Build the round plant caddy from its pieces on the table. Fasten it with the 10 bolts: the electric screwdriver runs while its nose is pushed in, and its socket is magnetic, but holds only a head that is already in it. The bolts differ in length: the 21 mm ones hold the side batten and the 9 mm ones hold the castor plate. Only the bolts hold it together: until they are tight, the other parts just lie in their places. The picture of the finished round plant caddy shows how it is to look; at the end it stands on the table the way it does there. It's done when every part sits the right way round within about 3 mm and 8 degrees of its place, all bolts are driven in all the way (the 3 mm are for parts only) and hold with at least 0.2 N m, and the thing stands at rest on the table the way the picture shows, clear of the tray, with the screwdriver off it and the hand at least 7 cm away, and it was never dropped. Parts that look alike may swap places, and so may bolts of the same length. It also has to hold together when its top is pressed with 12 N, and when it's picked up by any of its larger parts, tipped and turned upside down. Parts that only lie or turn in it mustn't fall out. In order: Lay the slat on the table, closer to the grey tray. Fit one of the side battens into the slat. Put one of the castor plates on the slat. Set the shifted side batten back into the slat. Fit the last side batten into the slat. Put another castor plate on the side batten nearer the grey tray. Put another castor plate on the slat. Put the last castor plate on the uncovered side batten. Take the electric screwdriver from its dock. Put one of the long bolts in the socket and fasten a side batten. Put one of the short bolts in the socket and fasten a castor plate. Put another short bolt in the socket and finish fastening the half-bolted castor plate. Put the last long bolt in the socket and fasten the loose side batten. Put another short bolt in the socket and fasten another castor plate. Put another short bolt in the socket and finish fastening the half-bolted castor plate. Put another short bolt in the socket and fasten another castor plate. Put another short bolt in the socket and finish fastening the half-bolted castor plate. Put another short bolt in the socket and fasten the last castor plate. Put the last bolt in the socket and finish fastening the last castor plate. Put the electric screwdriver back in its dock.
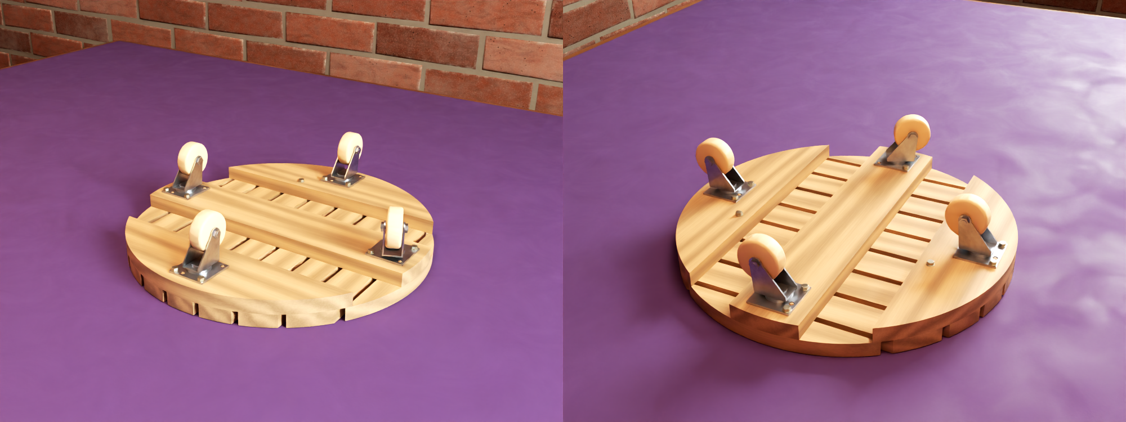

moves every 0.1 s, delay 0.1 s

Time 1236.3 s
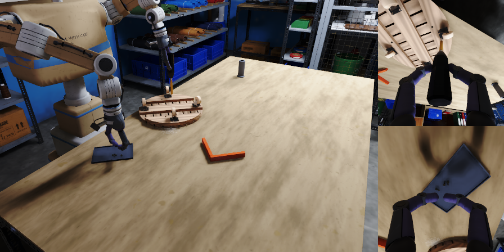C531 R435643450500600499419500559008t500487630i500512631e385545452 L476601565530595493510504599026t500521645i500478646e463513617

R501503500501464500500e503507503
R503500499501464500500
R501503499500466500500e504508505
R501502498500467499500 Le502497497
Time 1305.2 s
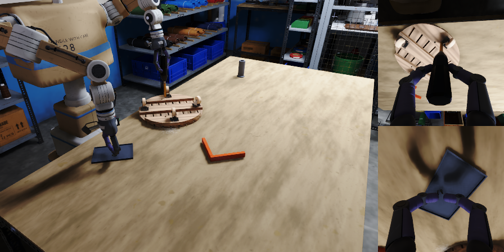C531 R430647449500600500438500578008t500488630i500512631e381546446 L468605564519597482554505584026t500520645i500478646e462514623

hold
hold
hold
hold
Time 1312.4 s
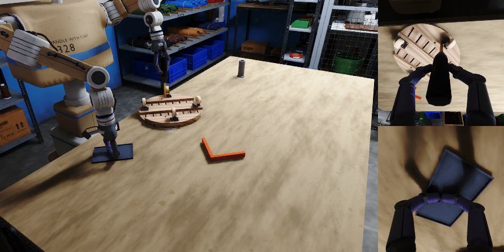C531 R429652449501600500441501581002t500490630i500508630e381550446 L468607564519597482554505584026t500520645i500478646e465519623

R491498501i500497499
R491498500
R493498500t500501501i500497499
hold
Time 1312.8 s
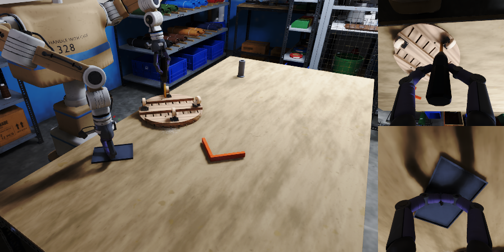C531 R426651449501600500441501581000t500492628i500507629e379549444 L468607564519597482554505584026t500520645i500478646e465519623

Rt500501500i500497499
R500499501i500496499
Rt500502499
hold
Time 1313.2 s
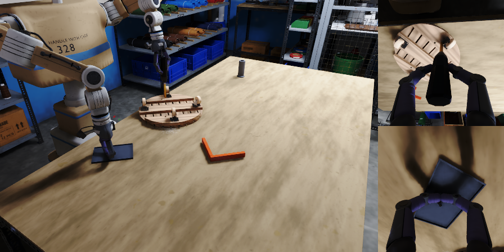C531 R425651449501600500441501581000t500492629i500506629e378549443 L468607564519597482554505584026t500520645i500478646e465519623

hold
hold
hold
Rt500501500i500499499
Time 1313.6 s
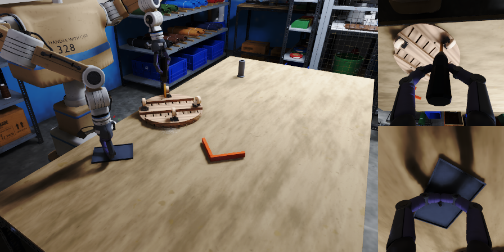C531 R425651449501600500441501581000t500492629i500505630e378549443 L468607564519597482554505584026t500520645i500478646e465519623

Rt500496501i500505500
Rt500493501i500509501
Rt500493501
Ri500506501
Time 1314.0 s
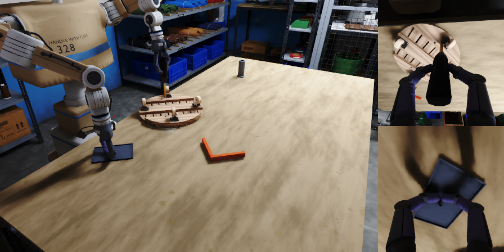C531 R425651449501600500441501581004t500489630i500509630e378549443 L468607564519597482554505584026t500520645i500478646e465519623

hold
hold
hold
hold
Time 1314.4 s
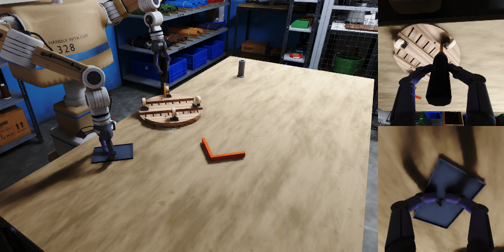C531 R425651449501600500441501581014t500484630i500515631e378549443 L468607564519597482554505584026t500520645i500478646e465519623

hold
hold
hold
hold
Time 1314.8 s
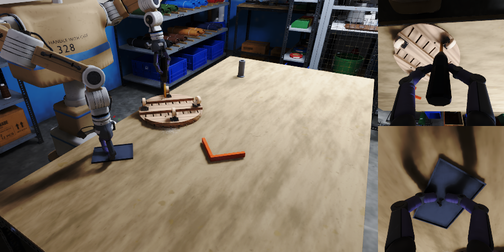C531 R425651449501600500441501581014t500484630i500515631e378549443 L468607564519597482554505584026t500520645i500478646e465519623

hold
hold
hold
R499498500
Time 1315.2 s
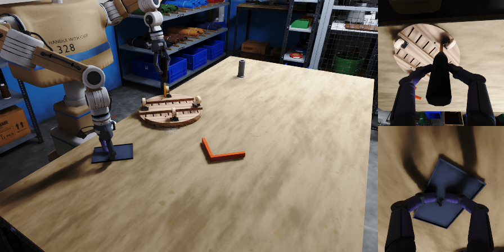C531 R425651449501600500441501581014t500484630i500515631e378549443 L468607564519597482554505584026t500520645i500478646e465519623

R499497500t500501500i500499500
R499494501499499501500
R499492501499498502500
R499491502498496503500t500503499i500496498
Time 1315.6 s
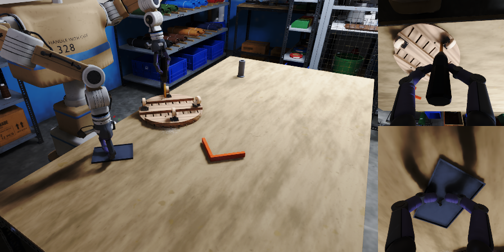C531 R425650449500600499440501580013t500485630i500515631e379548444 L468607564519597482554505584026t500520645i500478646e465519623

R500491502496494504500i500496498
R500492502495492505500t500503498i500495497
R500493502495492506500t500502499
R500495502495493505500t500499501i500502502e513504517
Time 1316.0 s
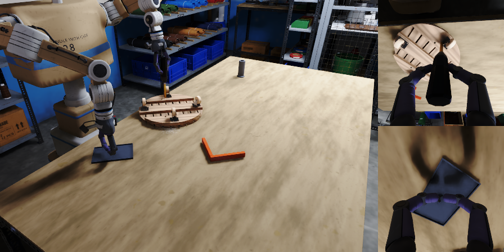C531 R425647449495600494434501575006t500488629i500511629e382546448 L468607564519597482554505584026t500520645i500478646e465519623

R500498502496493504500 Le502503498
R499501501497495503500 L498503500
R499501501498497503500
R500498501
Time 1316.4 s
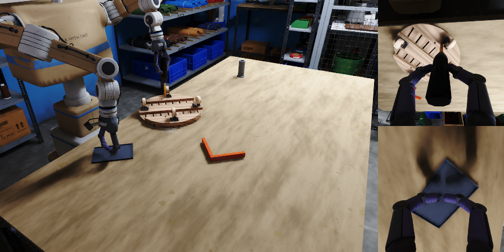C531 R425647449489599488427501568008t500487630i500512631e386547453 L468607564519597482554505584026t500520644i500478646e465520623

hold
hold
hold
hold
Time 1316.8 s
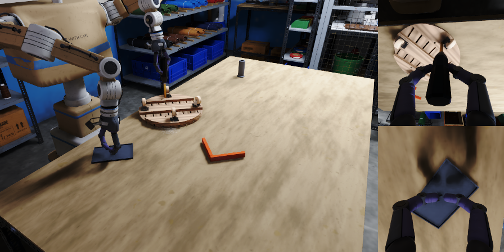C531 R426647450488598487426500567009t500487630i500512631e387548455 L468607564519597482554505584026t500520644i500478646e465520623

hold
hold
hold
hold
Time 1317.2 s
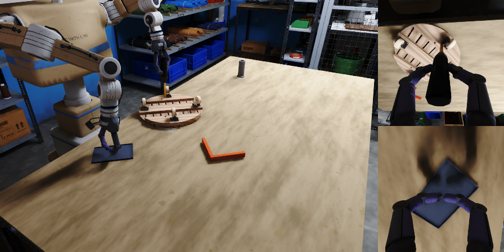C531 R426647450488598487426500567009t500487630i500512631e387548455 L468607564519597482554505584026t500520644i500478646e465520623

hold
hold
hold
hold
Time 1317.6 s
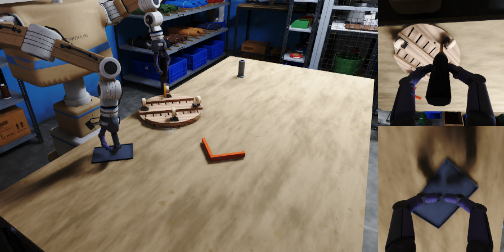C531 R426647450488598487426500567009t500487630i500512631e387548455 L468607564519597482554505584026t500520644i500478646e465520623

hold
hold
hold
hold
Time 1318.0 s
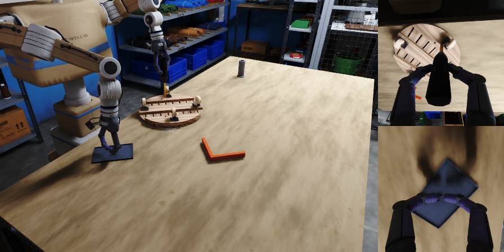C531 R426647450488598487426500567009t500487630i500512631e387548455 L468607564519597482554505584026t500520644i500478646e465520623

hold
hold
hold
hold
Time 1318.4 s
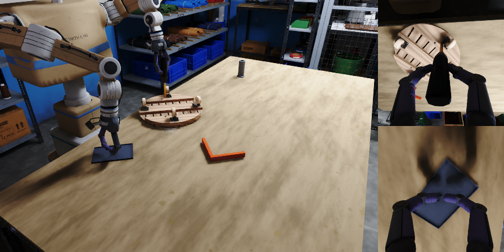C531 R426647450488598487426500567009t500487630i500512631e387548455 L468607564519597482554505584026t500520644i500478646e465520623

hold
hold
hold
hold
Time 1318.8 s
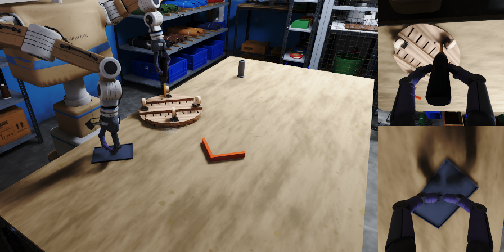C531 R426647450488598487426500567009t500487630i500512631e387548455 L468607564519597482554505584026t500520644i500478646e465520623

hold
hold
hold
hold
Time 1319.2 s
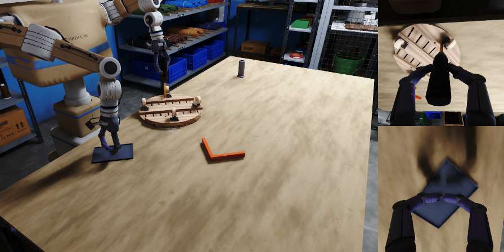C531 R426647450488598487426500567009t500487630i500512631e387548455 L468607564519597482554505584026t500520644i500478646e465520623

hold
hold
hold
hold
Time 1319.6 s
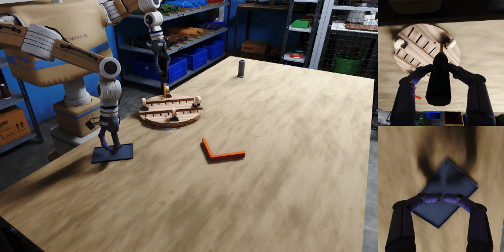C531 R426647450488598487426500567009t500487630i500512631e387548455 L468607564519597482554505584026t500520644i500478646e465520623

hold
hold
hold
hold
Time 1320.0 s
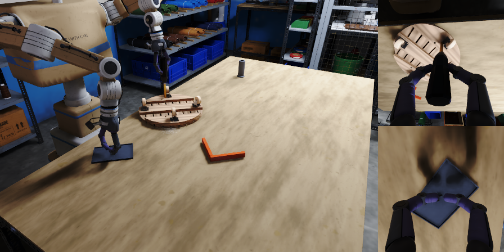C531 R426647450488598487426500567009t500487630i500512631e387548455 L468607564519597482554505584026t500520644i500478646e465520623

hold
hold
hold
hold
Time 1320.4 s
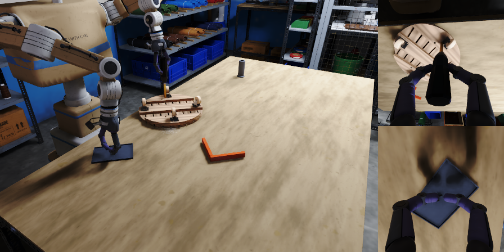C531 R426647450488598487426500567009t500487630i500512631e387548455 L468607564519597482554505584026t500520644i500478646e465520623

hold
hold
hold
hold
